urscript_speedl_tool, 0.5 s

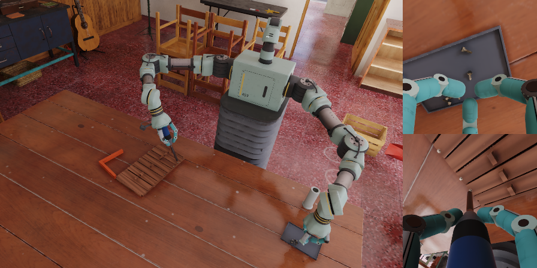R -88 872 977, 38 89 -26, 24 18 95, 21, tips 0 -18 146, 17 9 146, -17 8 146. L 497 961 545, 0 100 0, 91 0 -42, 14, tips 0 15 132, 13 -7 133, -13 -7 133. Base. Camera 997, 5 64 77, 100 -8 0

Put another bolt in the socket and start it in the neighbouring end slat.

speedl(in_tool([-0.002, -0.001, -0.002, 0.00, 0.00, 0.00]), a=5) # right
rq_move(244) # right
set_thumb([0.000, 0.000, -0.002]) # right
set_index([0.000, 0.000, 0.000]) # right
set_middle([0.000, 0.000, 0.000]) # right
speedl(in_tool([0.000, -0.001, -0.001, 0.00, 0.00, 0.00]), a=5) # left
rq_move(231) # left
set_thumb([0.000, 0.000, 0.000]) # left
set_index([0.000, 0.000, 0.000]) # left
set_middle([0.000, 0.000, 0.000]) # left
set_base([0.000, 0.000, 0.000])
